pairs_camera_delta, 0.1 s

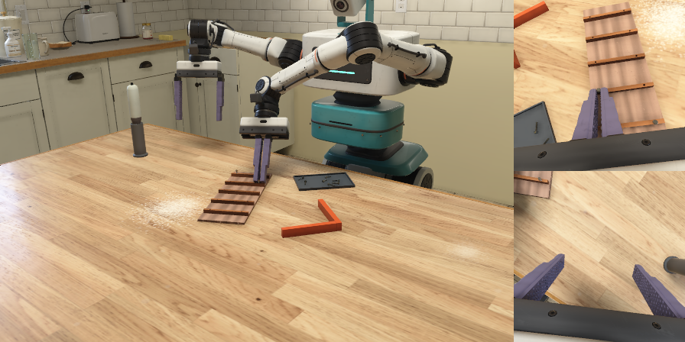R -177 -167 1557, -2 99 13, -97 -5 22, 117. L 8 19 1339, -10 95 -29, -97 -3 23, 6. Base. Camera 1275, -3 -94 -35

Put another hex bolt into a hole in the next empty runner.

R: position x=+0 y=+0 z=+0 | L: position x=+0 y=+1 z=+1 rotation rx=+0.1 ry=+0.0 rz=+0.0 grip=+6 | base forward=+0 left=+0 turn_left=+0.0
